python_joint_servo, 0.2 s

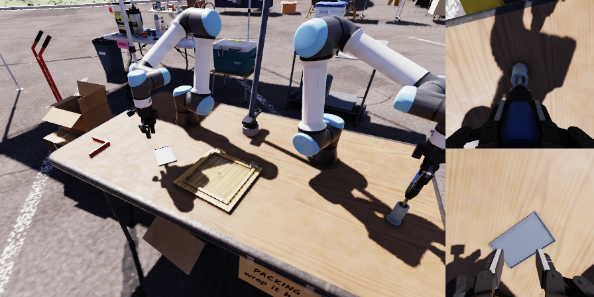R joints -11 -12 131 118 91 63, 433 -359 151, 0 0 -100, -96 -28 0, 41. L joints -67 -10 119 109 90 -169, 341 731 212, 0 0 -100, 98 -21 0, 33. Camera 1122 430 773, -70 -39 -60, -47 88 -3
right.servo_j([-0.191, -0.212, 2.280, 2.060, 1.582, 1.095])
right.gripper.move(0.041)
left.servo_j([-1.164, -0.174, 2.081, 1.910, 1.566, -2.951])
left.gripper.move(0.033)

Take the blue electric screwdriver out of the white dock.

left.servo_j([-1.161, -0.213, 1.972, 1.759, 1.566, -2.947])
left.gripper.move(0.000)
